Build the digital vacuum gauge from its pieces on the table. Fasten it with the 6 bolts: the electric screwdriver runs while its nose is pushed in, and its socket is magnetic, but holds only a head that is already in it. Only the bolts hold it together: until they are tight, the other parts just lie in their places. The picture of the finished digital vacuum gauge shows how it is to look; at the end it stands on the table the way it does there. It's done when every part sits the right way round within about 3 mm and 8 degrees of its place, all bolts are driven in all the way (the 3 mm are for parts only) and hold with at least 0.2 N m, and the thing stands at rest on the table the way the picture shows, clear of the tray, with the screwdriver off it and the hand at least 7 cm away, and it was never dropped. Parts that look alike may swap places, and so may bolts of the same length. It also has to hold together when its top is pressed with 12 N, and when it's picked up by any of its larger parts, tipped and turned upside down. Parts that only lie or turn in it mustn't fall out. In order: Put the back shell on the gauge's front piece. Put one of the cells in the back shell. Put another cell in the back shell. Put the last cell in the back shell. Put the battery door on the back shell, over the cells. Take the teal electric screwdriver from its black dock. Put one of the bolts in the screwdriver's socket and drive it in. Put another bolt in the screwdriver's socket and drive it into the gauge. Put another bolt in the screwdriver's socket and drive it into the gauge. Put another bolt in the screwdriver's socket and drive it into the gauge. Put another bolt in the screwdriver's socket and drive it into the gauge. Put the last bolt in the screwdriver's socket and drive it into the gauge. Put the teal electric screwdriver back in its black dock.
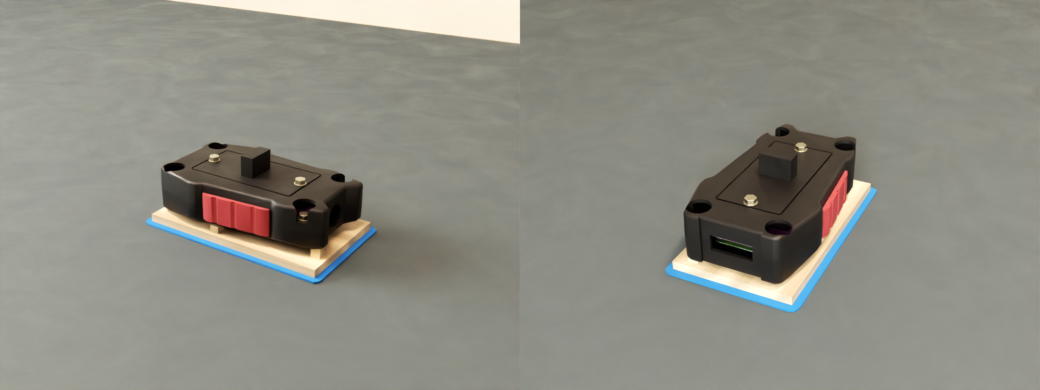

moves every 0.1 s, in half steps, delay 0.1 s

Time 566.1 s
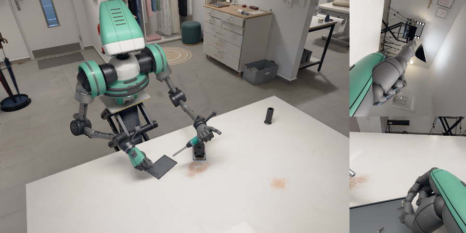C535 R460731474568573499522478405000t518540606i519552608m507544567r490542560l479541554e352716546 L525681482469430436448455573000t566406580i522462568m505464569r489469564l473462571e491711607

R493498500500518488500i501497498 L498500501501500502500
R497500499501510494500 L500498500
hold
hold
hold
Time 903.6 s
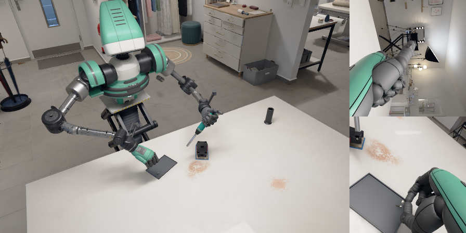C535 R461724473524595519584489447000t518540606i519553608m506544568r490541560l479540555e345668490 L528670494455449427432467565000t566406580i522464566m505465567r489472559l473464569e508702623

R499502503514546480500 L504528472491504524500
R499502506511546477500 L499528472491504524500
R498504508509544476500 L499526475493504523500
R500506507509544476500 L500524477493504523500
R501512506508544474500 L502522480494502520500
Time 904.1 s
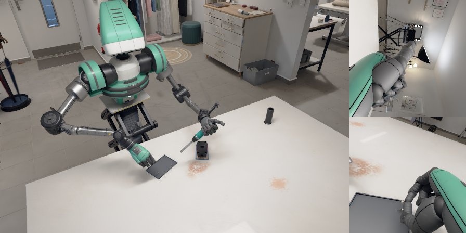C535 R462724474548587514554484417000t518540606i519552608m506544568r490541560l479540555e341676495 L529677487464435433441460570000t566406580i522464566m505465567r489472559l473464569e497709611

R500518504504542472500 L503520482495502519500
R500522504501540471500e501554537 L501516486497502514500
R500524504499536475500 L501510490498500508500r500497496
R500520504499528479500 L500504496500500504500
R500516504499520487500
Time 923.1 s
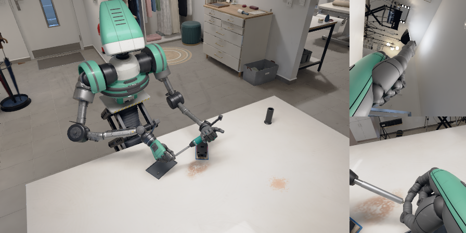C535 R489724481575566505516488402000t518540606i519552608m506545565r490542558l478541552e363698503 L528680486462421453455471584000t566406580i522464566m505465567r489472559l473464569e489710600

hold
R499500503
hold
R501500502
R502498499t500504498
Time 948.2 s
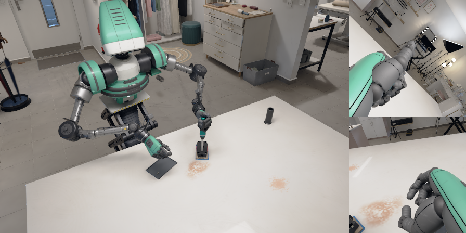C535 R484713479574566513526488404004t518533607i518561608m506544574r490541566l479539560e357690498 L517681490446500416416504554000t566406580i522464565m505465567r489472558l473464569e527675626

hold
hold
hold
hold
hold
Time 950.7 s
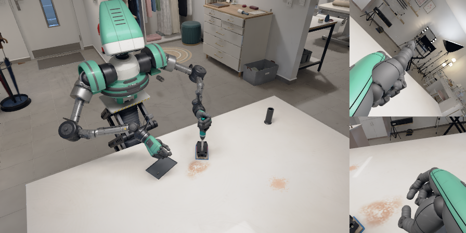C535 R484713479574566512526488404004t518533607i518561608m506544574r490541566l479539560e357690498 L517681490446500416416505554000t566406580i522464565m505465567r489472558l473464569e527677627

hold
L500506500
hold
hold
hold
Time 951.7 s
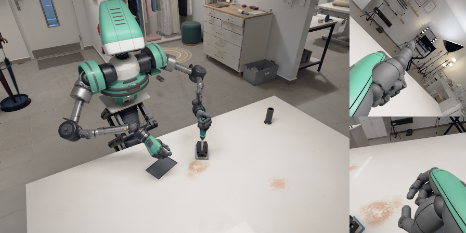C535 R484713479574566513526488404004t518533607i518561608m506544574r490541566l479539560e357690498 L517681490446500416416505554000t566406580i522464565m505465567r489472558l473464569e527677626

hold
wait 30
L500502500
L500498500
L500496500
L500494500
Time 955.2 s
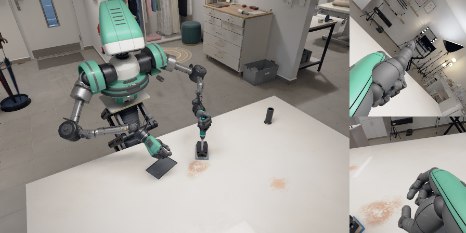C535 R484713479574566513526488404004t518533607i518561608m506544574r490541566l479539560e357690498 L517680490446500416416504554000t566406580i522464565m505465567r489472558l473464569e527676626

L500492500
L500490500
hold
L498492501
hold
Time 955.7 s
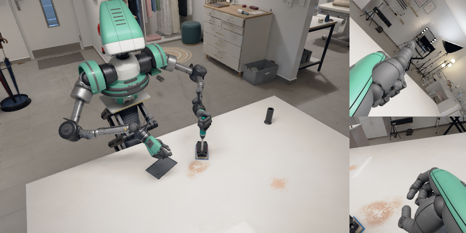C535 R484713479574566513527488404004t518533607i518561608m506544574r490541566l479539560e357690498 L517679490446499416416504554000t566406580i522464565m505465567r489472558l473464569e527676626

hold
hold
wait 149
R497500499498496504500t500502500i500499500 L501496502
R491506496495488510500t500504498i500496498r500500499l500500499e494474483 L501488502
R485514491491478520500t501510495i502490495m500500497r500500497l501500498 L501480502
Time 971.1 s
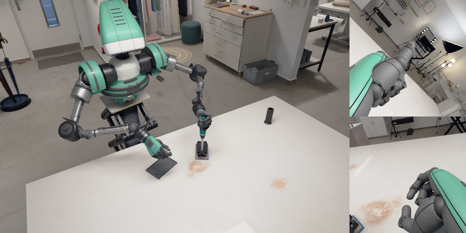C535 R484714479572568514530488405002t518535606i518560608m506544574r490541566l479539559e356688496 L517678490446499416416504554000t566406580i522464565m505465567r489472558l473464569e528675626

R477524481488468531500t502515492i503486492l501500497 L498476501
R472530477484460538500t502513493i503488493m500500497r500500497 L502478503502500499500
R469530477478456541500t501509496i501493497m500500497r500500497l501500497 L515474505
R467528480475454539500t499495503i499505504m500499503r500500502l500500502 L525472506
R467526480471454537500r500500504 L526472508
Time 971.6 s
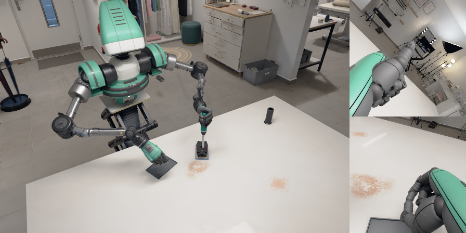C535 R476722474540589520564489424000t518542604i519553605m507543570r490540562l479539556e355675489 L520672491446499416416504554000t566406580i522464565m505465567r489472558l473464569e529670627

R468528482467454534500 L519476505
R467532485465454531500m500501502l500500502 L511486503
R469538488465456526500l500500501
R473542491469464522500
R481540495476472515500
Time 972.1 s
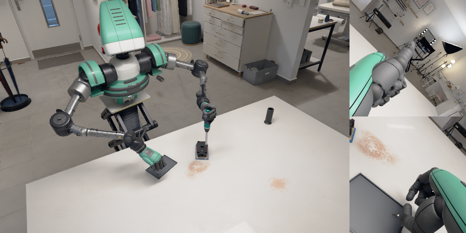C535 R467732469511599501590491457000t517536606i519558608m507544574r490540566l479539560e356670487 L523669491446500416416504554000t566406580i522464565m505465567r489472558l473464569e530668628

R489534497486486508500
R496528500
R500514500500500500500
hold
hold
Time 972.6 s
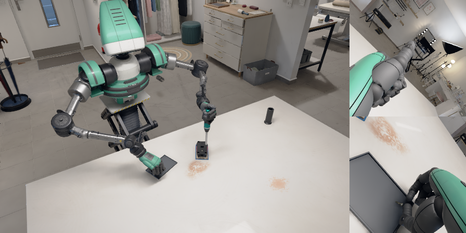C535 R465737469507600497593492463000t517536606i519558608m507544575r490540566l479539560e357672487 L523669491446499416416504554000t566406580i522464565m505465567r489472558l473464569e530668628

hold
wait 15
R502506503
R507516507
R507522507e512504500
R506518506
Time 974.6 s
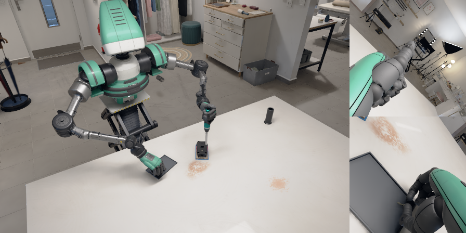C535 R467740470508600497593492463000t517536606i519558608m507544575r490540566l479539560e358673487 L523669491446499416416504554000t566406580i522464565m505465567r489472558l473464569e530668628

R502514503
R501514502
R500510500
hold
hold
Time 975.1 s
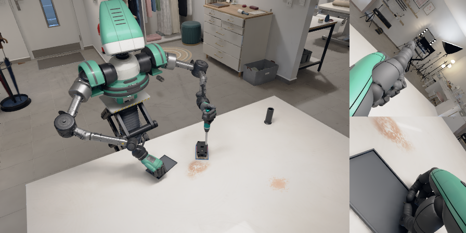C535 R467743470508600497593492463000t517537606i519558608m507544575r490540566l479539560e359673487 L523669491446499416416504554000t566406580i522464565m505465567r489472558l473464569e530668628

hold
hold
Ri500499500
Rt500504501i500495500
hold
Ri500495500
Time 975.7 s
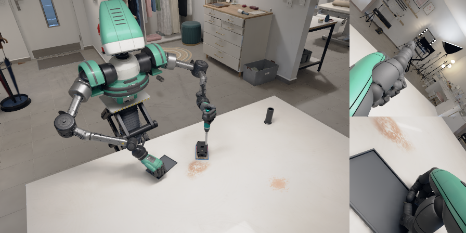C535 R467743470508600497593492463000t517540606i519554608m507544575r490540566l479539560e359673487 L523669491446499416416504554000t566406580i522464565m505465567r489472558l473464569e530668628

Rt500503500i500497500
Rt500500499i500498499m500500499
Rt501503497i501497497m500500497r500500498l500500498
Rr500500497
Ri501496498m500500497r500500497l501500497
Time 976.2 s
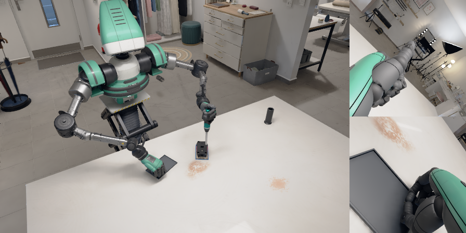C535 R467743470508600497593492463000t517540605i519553607m507544572r490540564l479539558e359673487 L523669491446499416416504554000t566406580i522464565m505465567r489472558l473464569e530668628

Rt500503499m500500497r500500497
Rm500500497l501501498
Rm500500497r500501498l500501498
Rr500501498
Rm500500498l500501498
Rt501504499
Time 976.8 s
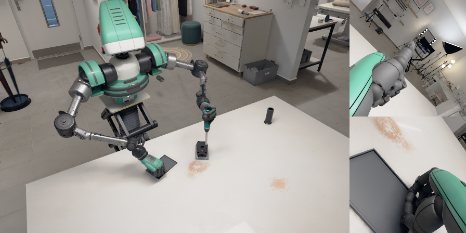C535 R467743470508600497593492463000t517540606i519553607m507544567r490541560l479540554e359673487 L523669491446499416416504554000t566406580i522464565m505465567r489472558l473464569e530668628

Rr500501499
hold
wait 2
R500496500
R498488501
R500480500t500503498m500501499r499500499
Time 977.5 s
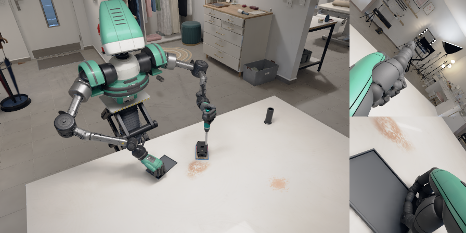C535 R467743470507600497593492463000t518540606i519553608m507544566r490542559l479541553e359673487 L523669491446499416416504554000t566406580i522464565m505465567r489472558l473464569e530668628

R500476500i500497498
R501480497t500502499
hold
R500496500m500499501
Rr500500501
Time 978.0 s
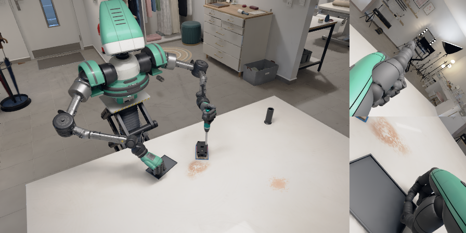C535 R467739470508600497593492463000t517540606i519553608m507544566r490542559l479541553e358672487 L523669491446499416416504554000t566406580i522464565m505465567r489472558l473464569e530668628

Rl500500501
Ri500498499m500500501
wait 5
Rr500499501
Rm499500501
R498500501500496500500
R502498503500486500500m500500501
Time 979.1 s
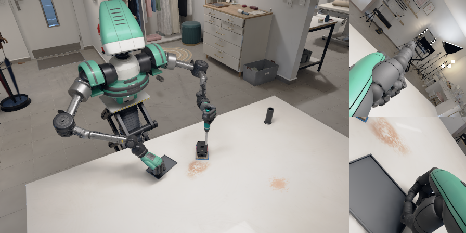C535 R467739470508600497593492463000t517540606i519553608m506544568r490541560l478541554e358672487 L523669491446499416416504554000t566406580i522464565m505465567r489472558l473464569e530668628

R501498506500474500500
R504500510500460500500
R503500512501448502500
R504498514500444500500
R504498514500442500500
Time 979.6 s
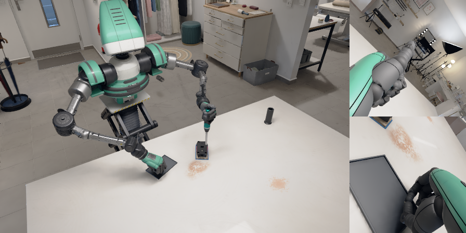C535 R468739472507600499599493489000t517540606i519553608m507544568r490541561l478541554e360669485 L523669491446499416416504554000t566406580i522464565m505465567r489472558l473464569e530668628

R503502517500442500500t500501499
R506500517502442499500
R506500517502440499500
R505498516502440499500
R505498516500442500500
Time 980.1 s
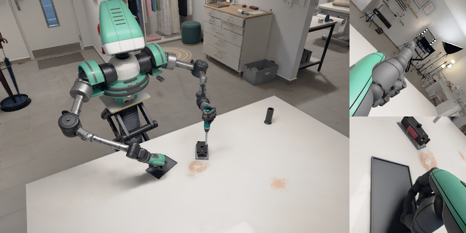C535 R469739476507600503591492540000t517540606i519553608m507544568r490541561l478541554e367672485 L523669491446499416416504554000t566406580i522464565m505465567r489472558l473464569e530668628

R507498515500442500500e557504500
R507498515500442500500
R506500513500442500500
R506500513500442500500
R506500513498442501500
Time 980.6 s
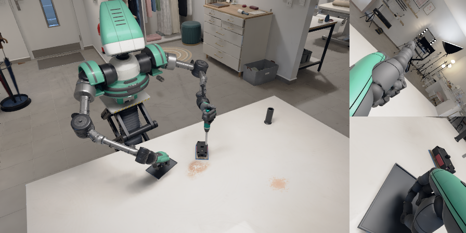C535 R470739480505600507555491583000t517540606i519553608m507544568r490541561l478541554e386674487 L523669491446500416416504554000t566406580i522464565m505465567r489472558l473464569e530668628

R504500514498446501500
R505502511498450501500
R501506509500462500500
R500506507500474500500
R498512504498486501500
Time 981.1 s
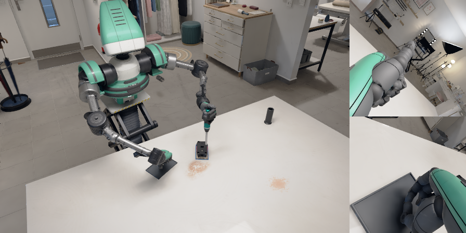C535 R471740483502600509517491598000t517540606i519553608m507544568r490541561l478541554e400673491 L523669491446499416416504554000t566406580i522464565m505465567r489472558l473464569e530668628

R499516503
hold
hold
hold
hold
hold
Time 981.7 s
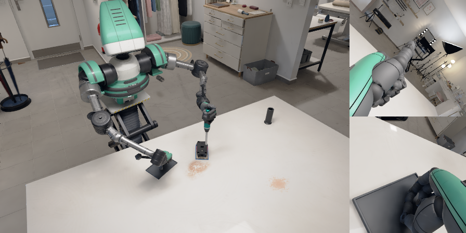C535 R471742484501600508512492599000t517540606i519553608m507544568r490541561l478541554e402674492 L523669491446499416416504554000t566406580i522464565m505465567r489472558l473464569e530668628

hold
Rt500501500i500499500
Rt500499500i500501500
hold
Rt500498500i500502500
Rt500495500i499506500m500500502r500500502l500500502
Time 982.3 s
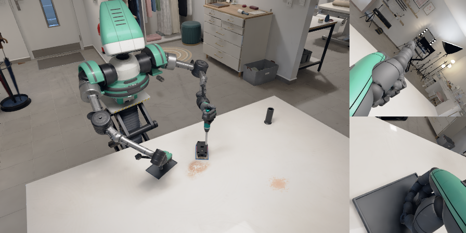C535 R471742484501600508513492599000t517539606i519553608m507544568r490541561l478541554e402674492 L523669491446499416416504554000t566406580i522464565m505465567r489472558l473464569e530668628

Rt500496500m500499503r500499503l501498503
Rm500499504r500499503
Rm500500502r500500502l501499503
Rm500500502r500500502l500500502
Rm499501502r500500502
R503490498l500500501e506488499
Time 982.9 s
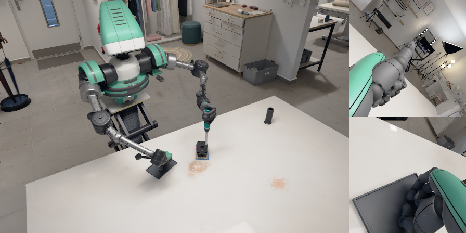C535 R471742484501600508513492599001t517535606i518559608m506543573r490540565l479539559e402674492 L523669491446499416416504554000t566406580i522464565m505465567r489472558l473464569e530668628

R507478496
R510472494m500500501
R508474498
R506480499
hold
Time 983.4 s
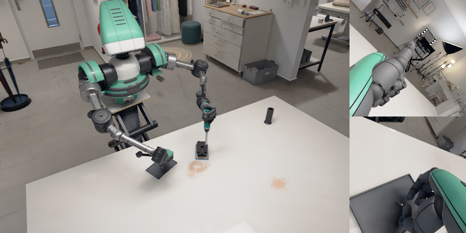C535 R473737482501600508513492599001t517535606i518560608m506543574r490540566l479539560e403670492 L523669491446499416416504554000t566406580i522464565m505465567r489472558l473464569e530668628

hold
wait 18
R498498501500504500500
R497494499500516500500t501503499i501496498m500500499l500500499
R493492500500534500500t501507497i501493496m500500497r500500497l500500498
R490492499500552500500t501510495i502490495m500500497l501500497
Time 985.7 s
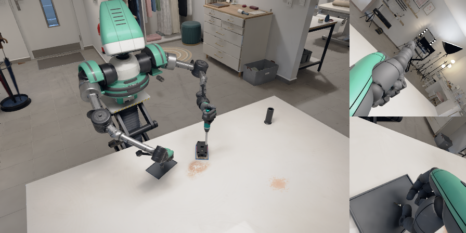C535 R473736482501600508520492598000t518536605i519557607m506543574r490540566l479539559e398671490 L523669491446499416416504554000t566406580i522464565m505465567r489472558l473464569e530668628

R491494501502566499500t501508496m500500497r500500497l501501497e402506474
R492496502502572499500t499495503i499504503m500500502r500500502l500500502
R492496502502574499500r500500502l500500502
R494496501499574498500r500500502
R494498501499574498500m500501502r500500501l500500501
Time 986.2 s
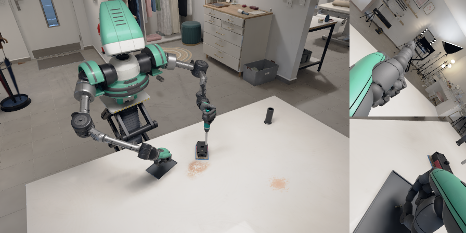C535 R471735482505600506571492570000t517537606i519556607m506543573r490540565l479539559e374672485 L523669491446499416416504554000t566406580i522464565m505465567r489472558l473464569e530668628

R494500501499572498500r500500501e434478496
R494498501500572500500
R495496503500572500500
R497498507502570499500e464502506
R497496507501570497500
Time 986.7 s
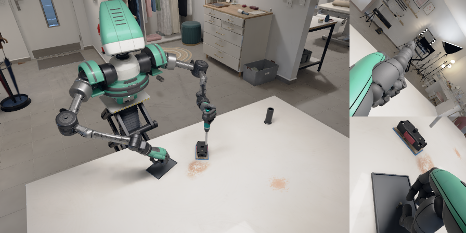C535 R470735483507600501599493513000t517536606i518557608m506544574r490540566l478539559e362667485 L523669491446499416416504554000t566406580i522464565m505465567r489472558l473464569e530668628

R495496503500572500500
R496496500499574498500
R497498499498576501500
R499498498498576501500
R502496499498574501500
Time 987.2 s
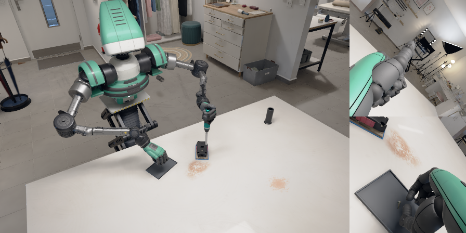C535 R469734483507600496587492452000t517536606i518557608m506544574r490540566l479539559e361676488 L523669491446499416416504554000t566406580i522464565m505465567r489472558l473464569e530668628

R500498500498574501500
R498498501498576501500
R498500501498576501500e565532514
R498502501499574503500
R498504501499568503500e570520515
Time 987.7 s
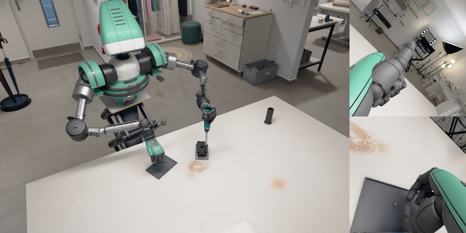C535 R469733483505600492540491409000t517536606i518557608m506544574r490540566l479539559e375685491 L523669491446499416416504554000t566406580i522464565m505465567r489472558l473464569e530668628

R497506502499562503500
R497512499499542503500
R497520499
R497516499501506502500
R497506499501502502500
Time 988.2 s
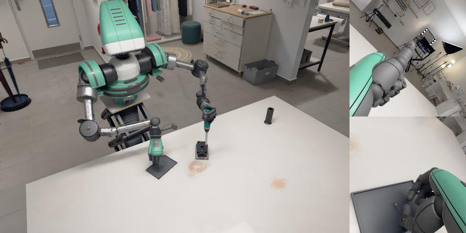C535 R469737483501600491504491400000t517536606i518557608m506544574r490540566l479539559e383688495 L523669491446499416416504554000t566406580i522464565m505465567r489472558l473464569e530668628

hold
hold
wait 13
R501502502
R504512502500496500500
R507522503497492499500e500498500
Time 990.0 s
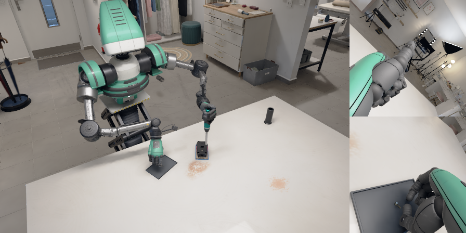C535 R469737483500600492504492400000t517536606i518557608m506544574r490540566l479539559e384689495 L523669491446499416416504554000t566406580i522464565m505465567r489472558l473464569e530668628

R506522501497492499500
R503518501
R501514502
R501510502
R501506502
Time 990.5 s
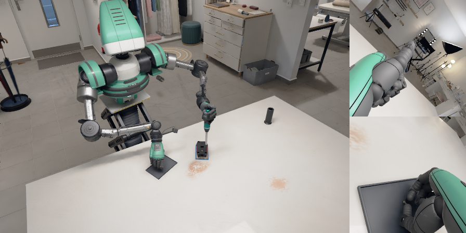C535 R470742483500600491508491401000t517536606i518557608m506544574r490540566l479539559e384689496 L523669491446499416416504554000t566406580i522464565m505465567r489472558l473464569e530668628

R501502502
hold
Rt501500501
hold
Rt501501501i500498500
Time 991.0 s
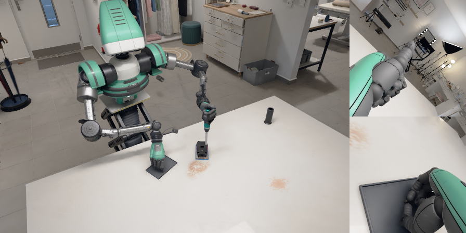C535 R470743483501600491508491401000t517537606i518557608m506544574r490540566l479539559e384689496 L523669491446499416416504554000t566406580i522464565m505465567r489472558l473464569e530668628

Rt500504500i500495500
hold
Ri501495500
Rt500498500i500499500
Rt501501499i501498498m500500499r500500499
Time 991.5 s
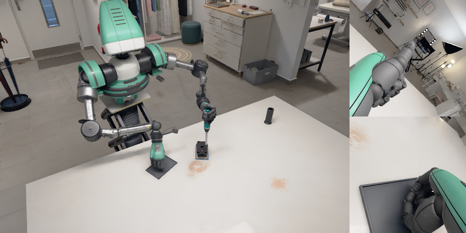C535 R470743483501600491508491401000t517540606i519553608m506544574r490540566l479539559e384689496 L523669491446499416416504554000t566406580i522464565m505465567r489472558l473464569e530668628

Rt501504497i501496497m500500497r500500497l501500498
Rt501505497
Rt501506497i501495497m500500497r500500497l501500497
Rt501505498m500500497r500500497
Rm500500497l501500497
